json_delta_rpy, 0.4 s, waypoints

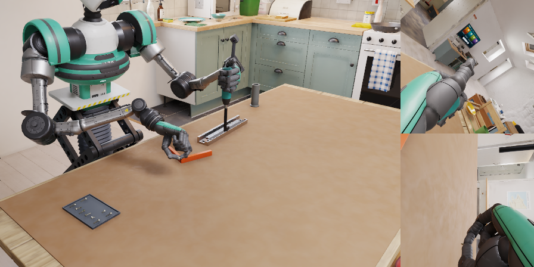R 578 -76 84, 58 -40 -71, 65 75 12, 0, tips 18 40 106, 19 52 108, 7 45 63, -10 43 56, -22 42 51. L 605 49 346, -16 -99 2, -99 16 0, 0, tips 65 -95 79, 22 -49 84, 5 -47 84, -11 -43 82, -29 -54 80. Base. Camera 1334 -843 658, -60 69 -41, 75 66 1

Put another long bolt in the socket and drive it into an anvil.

{"right": {"position": {"x": 14.3, "y": 51.4, "z": 3.6}, "rotation": {"roll": -7.0, "pitch": -7.1, "yaw": 5.9}, "thumb": {"thumb_x": 2.8, "thumb_y": 15.0, "thumb_z": -9.0}, "index": {"index_x": 3.9, "index_y": -16.0, "index_z": -13.9}, "middle": {"middle_x": 0.0, "middle_y": 0.0, "middle_z": 0.4}, "ring": {"ring_x": -0.1, "ring_y": 0.3, "ring_z": -0.1}, "little": {"little_x": 0.7, "little_y": -0.9, "little_z": 0.7}}, "left": {"position": {"x": 0.2, "y": -1.8, "z": -7.6}, "rotation": {"roll": 0.2, "pitch": -0.1, "yaw": 0.0}, "thumb": {"thumb_x": -0.5, "thumb_y": 0.0, "thumb_z": 0.4}, "index": {"index_x": 0.1, "index_y": 0.3, "index_z": -3.5}, "middle": {"middle_x": 0.0, "middle_y": 0.0, "middle_z": -3.5}, "ring": {"ring_x": 0.0, "ring_y": -0.2, "ring_z": -2.8}, "little": {"little_x": 0.0, "little_y": -0.5, "little_z": 0.1}}}
